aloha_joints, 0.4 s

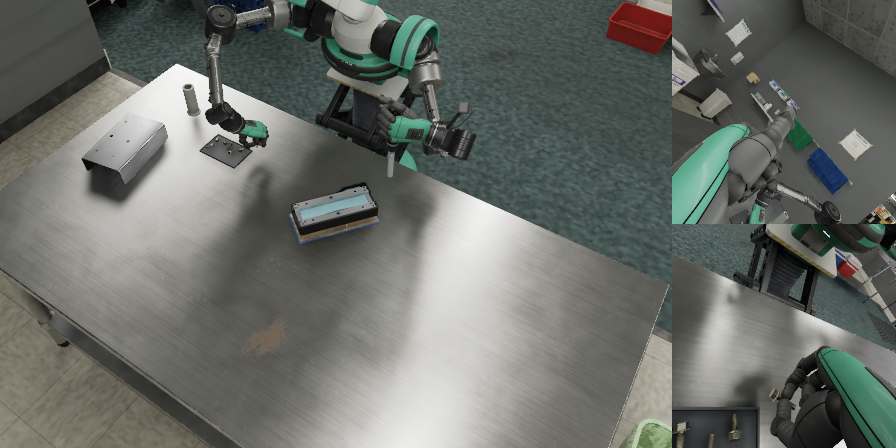R joints 116 32 -115 78 137 -88 -116, 504 -131 28, 1 -1 -100, -89 47 -1, 0, tips 19 40 104, 19 55 106, 7 45 63, -10 43 56, -22 42 51. L joints 69 36 16 74 119 -96 43, 519 324 424, -39 -91 10, -91 37 -17, 0, tips 66 -95 79, 22 -43 75, 5 -41 74, -11 -38 72, -29 -43 73. Torso joints 137. Base. Camera 1542 853 1349, -53 -35 -77, -54 84 -1
[1.202, 0.627, 0.287, 1.299, 2.084, -1.670, 0.748, 0.00, 0.066, -0.095, 0.079, 0.022, -0.043, 0.075, 0.005, -0.041, 0.074, -0.011, -0.038, 0.072, -0.029, -0.043, 0.073, 2.022, 0.566, -2.006, 1.362, 2.384, -1.533, -2.028, 0.00, 0.019, 0.040, 0.104, 0.019, 0.055, 0.106, 0.007, 0.045, 0.063, -0.010, 0.043, 0.056, -0.022, 0.042, 0.051, 0.137, 0.000, 0.000, 0.000]

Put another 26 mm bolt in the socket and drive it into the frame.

[1.204, 0.629, 0.284, 1.298, 2.082, -1.674, 0.746, 0.00, 0.064, -0.096, 0.079, 0.022, -0.043, 0.072, 0.005, -0.042, 0.069, -0.011, -0.039, 0.068, -0.029, -0.043, 0.072, 2.032, 0.635, -1.990, 1.550, 2.386, -1.410, -1.851, 0.00, 0.021, 0.052, 0.098, 0.022, 0.043, 0.099, 0.007, 0.045, 0.062, -0.010, 0.043, 0.056, -0.021, 0.042, 0.051, 0.137, 0.000, 0.000, 0.000]
